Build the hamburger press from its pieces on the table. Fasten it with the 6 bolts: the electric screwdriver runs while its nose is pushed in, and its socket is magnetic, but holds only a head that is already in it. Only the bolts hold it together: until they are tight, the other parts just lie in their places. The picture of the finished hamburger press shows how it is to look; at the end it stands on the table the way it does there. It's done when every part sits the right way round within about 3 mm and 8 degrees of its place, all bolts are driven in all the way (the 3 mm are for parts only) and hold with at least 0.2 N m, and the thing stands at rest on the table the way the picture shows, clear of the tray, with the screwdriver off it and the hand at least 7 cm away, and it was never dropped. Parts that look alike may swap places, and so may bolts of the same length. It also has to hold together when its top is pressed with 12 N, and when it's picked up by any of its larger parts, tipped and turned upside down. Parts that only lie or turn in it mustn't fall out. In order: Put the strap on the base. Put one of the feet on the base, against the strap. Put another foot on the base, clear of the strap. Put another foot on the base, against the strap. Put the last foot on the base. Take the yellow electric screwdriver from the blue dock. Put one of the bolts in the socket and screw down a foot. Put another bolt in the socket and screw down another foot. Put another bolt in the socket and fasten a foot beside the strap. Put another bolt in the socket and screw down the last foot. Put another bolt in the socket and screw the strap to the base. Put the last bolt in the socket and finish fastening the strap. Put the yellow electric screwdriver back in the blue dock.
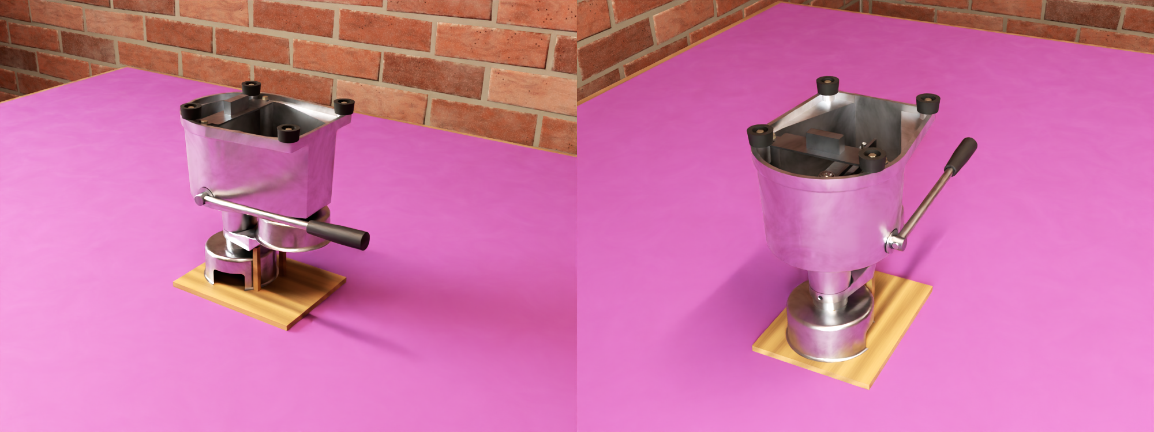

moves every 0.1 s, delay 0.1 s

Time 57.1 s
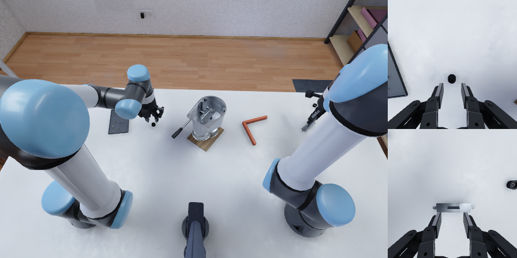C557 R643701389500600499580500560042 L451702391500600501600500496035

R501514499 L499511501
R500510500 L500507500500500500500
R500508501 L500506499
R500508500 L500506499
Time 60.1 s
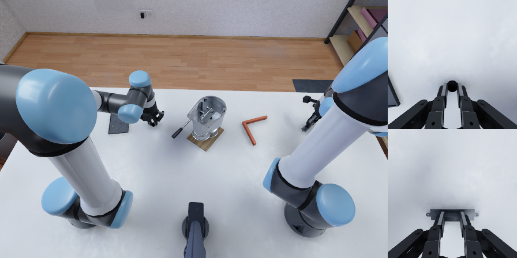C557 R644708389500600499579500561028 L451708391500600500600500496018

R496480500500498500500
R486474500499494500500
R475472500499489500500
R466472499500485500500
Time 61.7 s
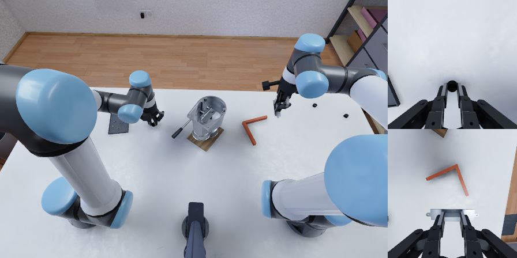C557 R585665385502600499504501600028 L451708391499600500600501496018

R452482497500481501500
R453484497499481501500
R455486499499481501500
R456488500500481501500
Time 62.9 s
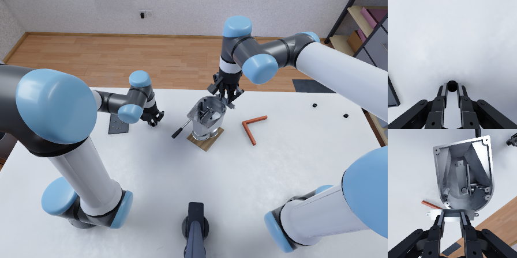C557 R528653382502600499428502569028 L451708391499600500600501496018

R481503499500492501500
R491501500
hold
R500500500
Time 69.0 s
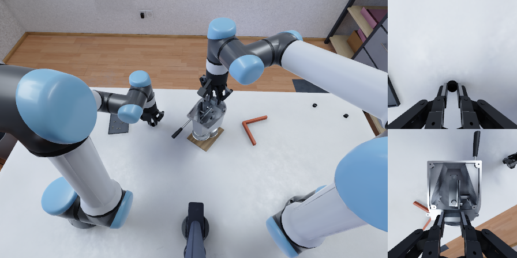C557 R521654382501600500422501562028 L451708391500600500600500496018

R497512499502501500500
R497513499502501500500
R498512499502500500500
R499509500
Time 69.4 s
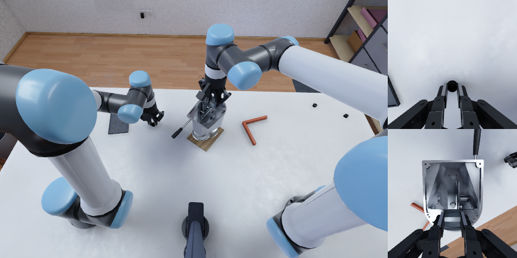C557 R520658382501600502422500563028 L451708391500600500600500496018

R500506501
R501504501
R501503501
hold
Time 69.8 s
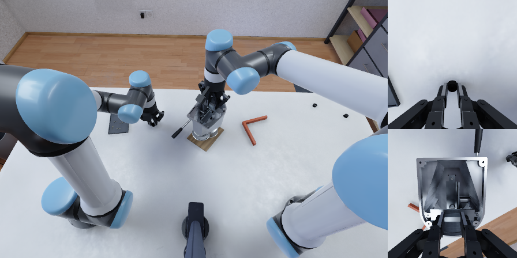C557 R520661382502600503422500563028 L451708391500600500600500496018

hold
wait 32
R500502500500500500514 L500499500
R500502500500500500512 L500491500
L501482500498501500500
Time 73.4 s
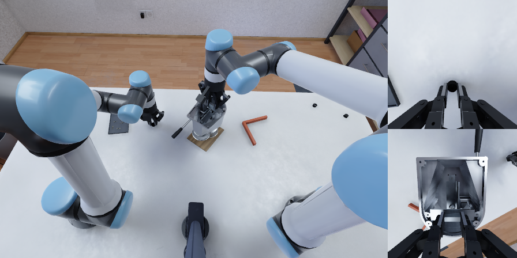C557 R520661382502600502422500563036 L451707391500600500600500496018

L503475500493503498500
R500497500 L505472499486506496500
R500490500 L507470498479510494500
R499483500500501500494 L509470498473512491500
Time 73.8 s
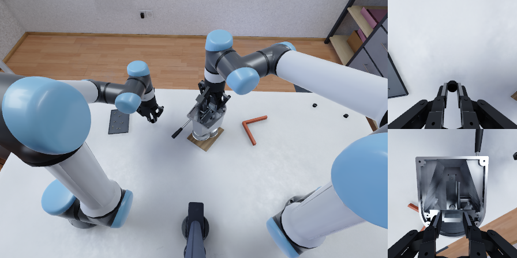C557 R520661382502600502422500563040 L453696391503599487599496490018

R498480500501504502500 L509469498470512488500
R496480500502510505500 L509468499470511487500
R493481499505521509500 L510468500471509485500
R491483499507532514500 L510469500470507484500
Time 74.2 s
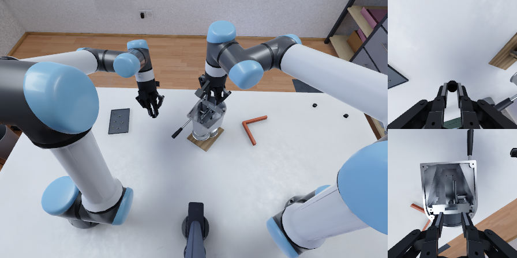C557 R519652382497600505430494571034 L456683390512585448594473479018

R489481499506539519500 L510467500470504482500
R488480499504542523500 L510465500471501481500
R486479498503543526500 L511460501472498480500
R485479498501542528500 L513456502473496480500
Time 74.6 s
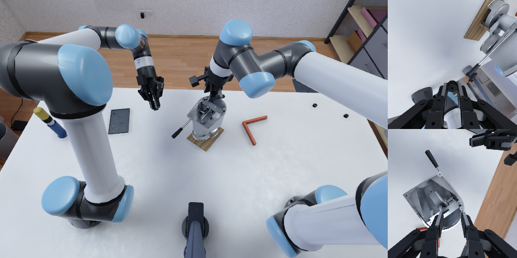C557 R515645382479596519477476594034 L460670389525557422584447488018

R484477498498540531500 L514453503473493479500
R482476497495538533500 L516455503473491479500
R481478497493535535500 L516460503474488480500
R481481497491533537500 L515466504475484482500
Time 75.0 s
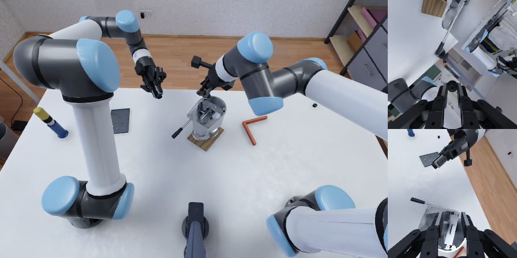C557 R508635381457582538545484588034 L466651390543516411565426518018

R482485498488529538500 L513473504476481484500
R482488498486525539500 L513480503477480485500
R485493499486520535500 L514488503478479488500
R488497499488514529500 L516493502481480491500
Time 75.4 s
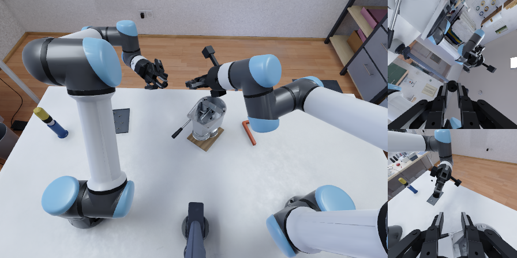C557 R499628380436557552576538553034 L474637390565471430534428561018

R491499499492509521500 L521493495489488495500
R494500499495505514500 L525492489
R497500499497503507500 L523490488
L516492491
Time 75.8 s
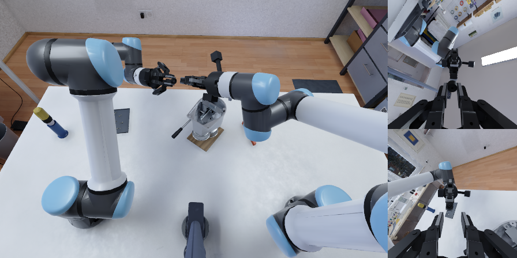C557 R495627379429544555568563538034 L483634388571458444520436574018

L507495496
R500501501
hold
hold
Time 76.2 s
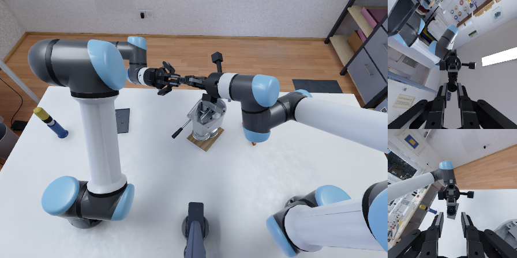C557 R496627379429543555568564537034 L486632386572458444520436574018

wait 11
R499500500
R496502502
R492503504
R491503505
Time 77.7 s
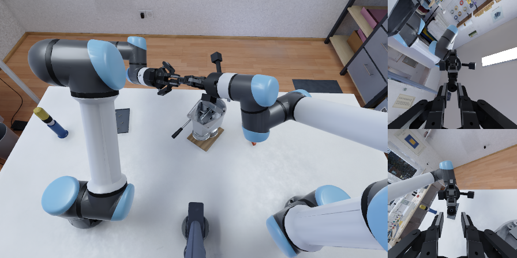C557 R494627380429544555568564537034 L486632386572458444520436574018

R493502505
R495503504
R496503503
hold
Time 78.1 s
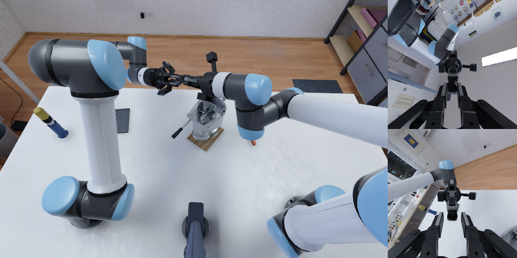C557 R492628382429544555568564537034 L486632386572458444520436574018

hold
R500500500500500500477
hold
hold
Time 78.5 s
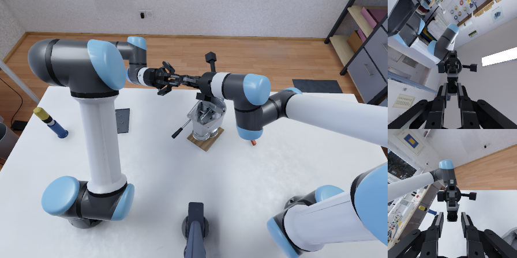C557 R491629382429543555568564537023 L486632386572458444520436574018

hold
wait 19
L501500499500500500515
L501500499500500500512
L500500500
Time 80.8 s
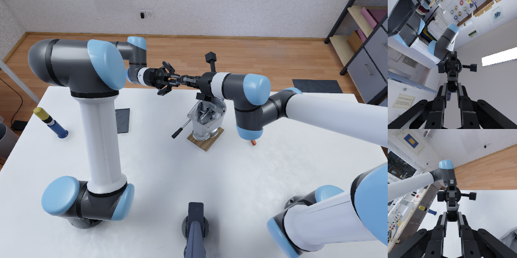C557 R491629382429544555568564537019 L486632386572458444520436574034

hold
hold
hold
R503498498 L498502502
R509496495 L492505506
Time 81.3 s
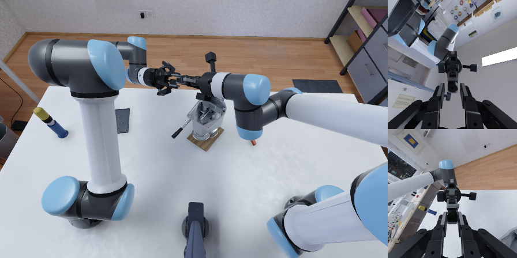C557 R491629382429544555568564537019 L486632386572458444520436574030

R516495494497501498500 L485508510501500500504
R524496495489505492500 L478509513503500499500
R529501497483508486500 L470507514507501499500
R529508498479510482500 L462504514514502499500
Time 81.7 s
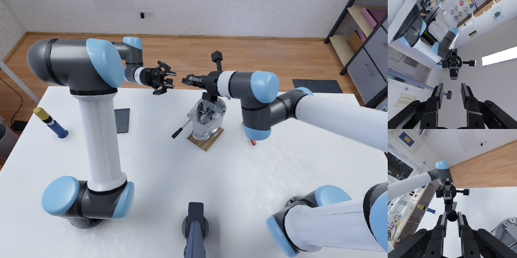C557 R498627380432550554571563531019 L480635390572458444519434573034

R530515499477510481500 L457502513519502499500
R535522498477510479500 L460501512521503499500
R538528498477509479500 L464501511522504500500
R538531498478507479500 L467505509523504501500
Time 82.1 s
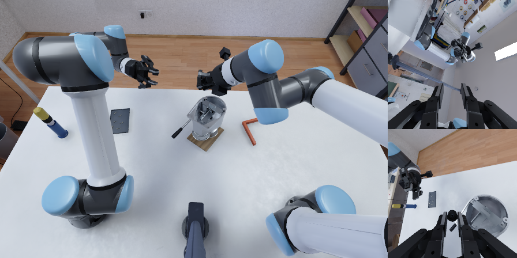C557 R511634379456580541588547502020 L463637396569473433520418554034

R535533499478506479500 L467509509524504503500
R532531500479505479500 L466512510524504504500
R528526500481504481500 L463516511524504506500
R520518499485503485500 L460520512523503508500
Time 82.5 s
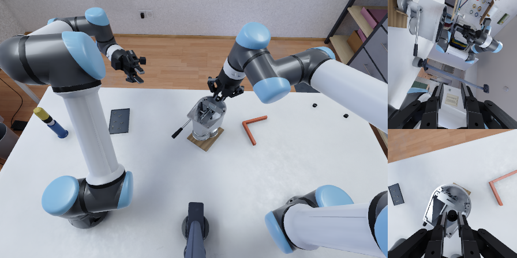C557 R527647378486598514597517483020 L448640400566500425525406522034

R511511499491502490500 L458522512523503509500
R504505500 L457523512522503509500
R501501501499500499500 L457525513521502510500
L457527513519501511500
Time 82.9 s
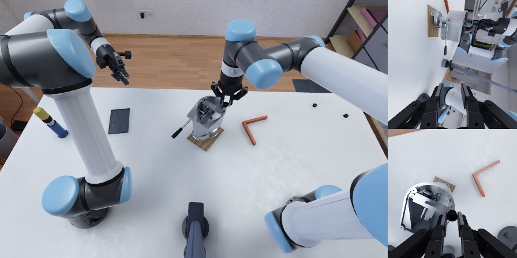C557 R533652378501600500598499479019 L430650406561532427536407490034

L457528512517501511500
L457528512516500511500
L457529513516500512500
L457530514516500512500
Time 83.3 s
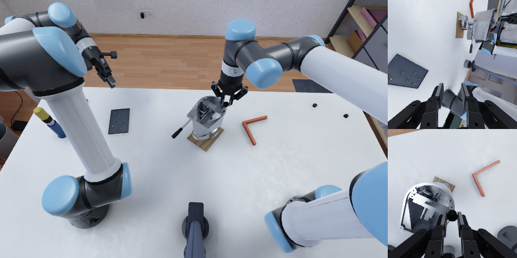C557 R533652378500600500598499479019 L411662411554557438548419468034

L457531514515500512500
L457531513516499514500
L458530513517498516500
L458529514518498517500
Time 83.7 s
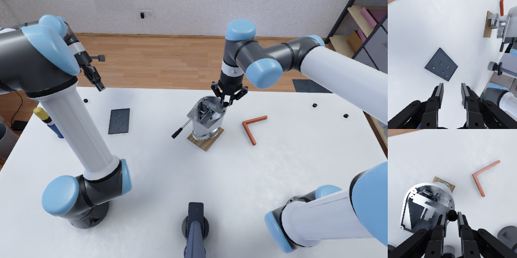C557 R533652378500600500598499479019 L392675417543577453561437453034

L457529514519497518500
L457528513519495519500
L460528512517495519500
L462527512516495519500
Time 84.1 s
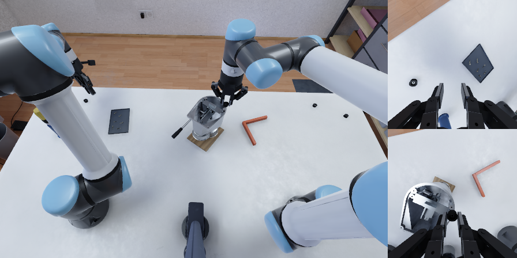C557 R533652378500600500598500479019 L371689424521596480578471444034

L467523511514495517500
L475517508511496513500
L485511505508498508500
L494505502
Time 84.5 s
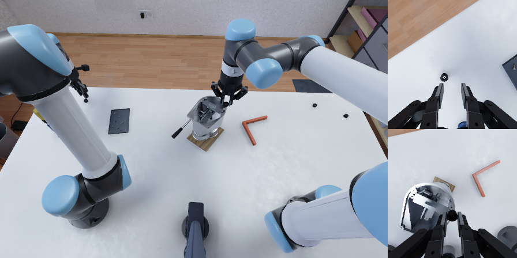C557 R533652378500600500598499479019 L358697428502600497585497447034

hold
L500500500500500501500
hold
hold
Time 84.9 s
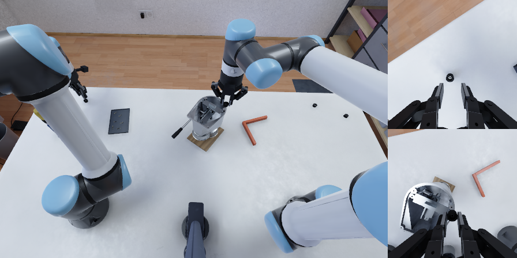C557 R533652378501600500598499479019 L358698429500600500585500447034

hold
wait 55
R500504500 L500503500
R499509501 L500509501
R499512501 L499515501
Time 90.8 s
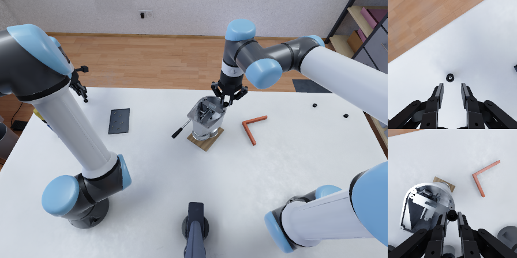C557 R533653378501600500598499479019 L358699429500600499585500447034

R500511500 L497517502
R500508500 L497516502
R500506501 L499512501
R500504500 L500508501
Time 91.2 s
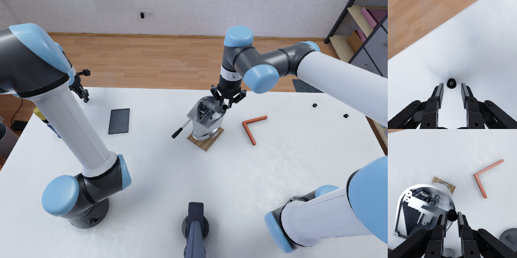C557 R533657378501600500598499479019 L357705429500600499585500447034

R500503500 L500507501
L501505500
hold
L500500500
